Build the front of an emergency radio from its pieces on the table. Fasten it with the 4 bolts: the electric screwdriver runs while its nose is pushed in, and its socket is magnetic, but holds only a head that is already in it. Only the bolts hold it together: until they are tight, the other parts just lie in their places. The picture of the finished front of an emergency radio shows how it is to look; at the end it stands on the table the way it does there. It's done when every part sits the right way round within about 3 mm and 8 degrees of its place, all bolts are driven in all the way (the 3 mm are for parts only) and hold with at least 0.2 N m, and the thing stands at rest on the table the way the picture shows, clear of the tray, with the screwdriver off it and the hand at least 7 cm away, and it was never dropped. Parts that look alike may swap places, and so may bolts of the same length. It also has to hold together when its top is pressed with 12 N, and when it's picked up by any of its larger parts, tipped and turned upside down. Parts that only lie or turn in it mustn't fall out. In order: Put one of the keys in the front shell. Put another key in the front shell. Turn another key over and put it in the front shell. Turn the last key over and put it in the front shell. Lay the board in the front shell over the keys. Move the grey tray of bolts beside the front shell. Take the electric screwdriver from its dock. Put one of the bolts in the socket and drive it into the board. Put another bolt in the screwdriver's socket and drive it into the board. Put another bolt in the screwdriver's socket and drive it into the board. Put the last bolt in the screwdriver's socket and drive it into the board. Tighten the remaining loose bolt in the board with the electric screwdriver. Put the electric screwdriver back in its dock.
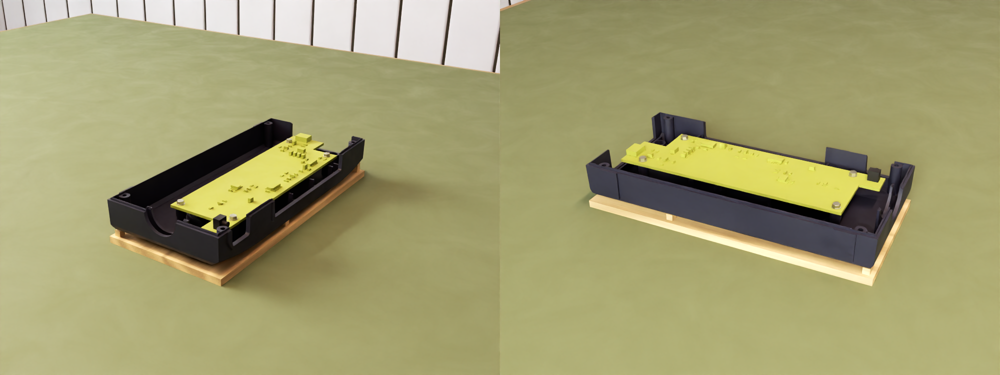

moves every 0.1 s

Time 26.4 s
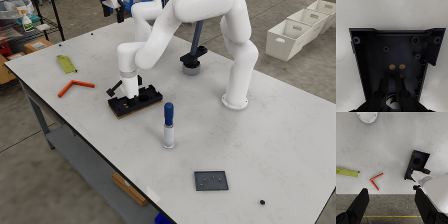C541 R437615541500600500572500430089e447567645 L454696492498600499446500584014e539573496

hold
L500501500500500500496
hold
hold
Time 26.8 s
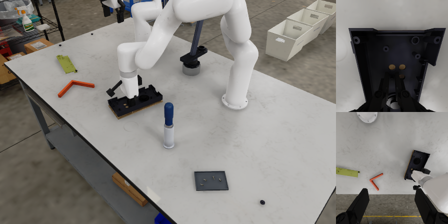C541 R437615541500600500572500430089e447567645 L454696492498600499446500584012e539573496

hold
hold
hold
hold
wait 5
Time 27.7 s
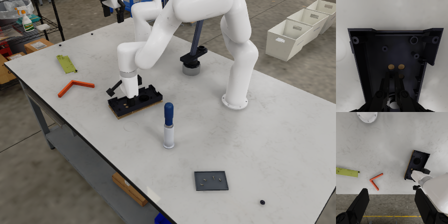C541 R437615541500600500572500430089e447567645 L454696493498600499446500584011e539573496

hold
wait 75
L501497499
L501490499
L502481497
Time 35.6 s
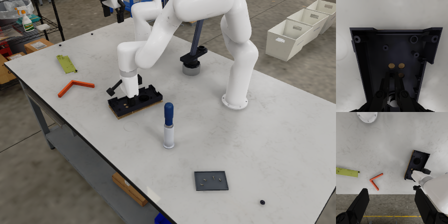C541 R437615541500600500572500430089e447567645 L455695492498600499446500584010e540572496

L504473495500501500504
L511472486500502500500
L518475472500503500500
L520481460500503499500
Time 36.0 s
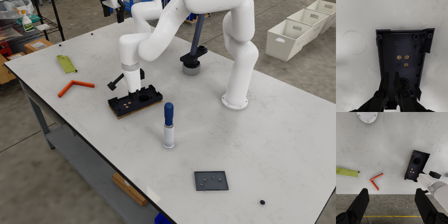C541 R437615541500600500572500430089e447567645 L459684486498600499448500586014e550567496

L516488453500504499497
L511495449500504499500
L509499445500503500500
L507500446501504500500
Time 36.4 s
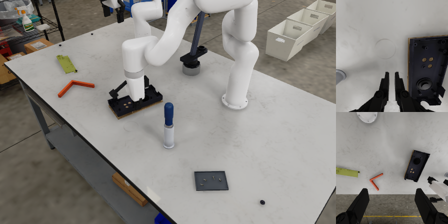C541 R437615541500600500572500430089e447567645 L465681465498600499453500588011e553566493

L506501447500504500500
L507500444500504499500
L507499446500504500500
L507499447500504500500
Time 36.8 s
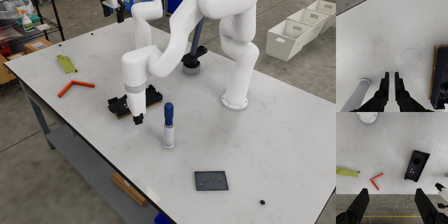C541 R437615541500600500572500430089e447567645 L468680444499600499459500591012e551568486

L508500445500503500500
L511500446500504500500
L517500446500504500500
L524501449500504500500
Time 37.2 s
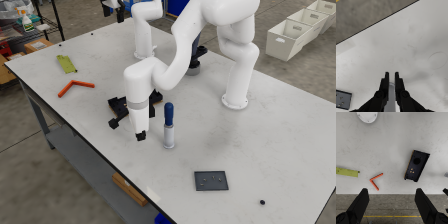C541 R437615541500600500572500430089e447567645 L473681421499600500464500593012e549572479

L528501453500505500500
L533500459500505500500
L540499463499504500500
L545500470500504500500
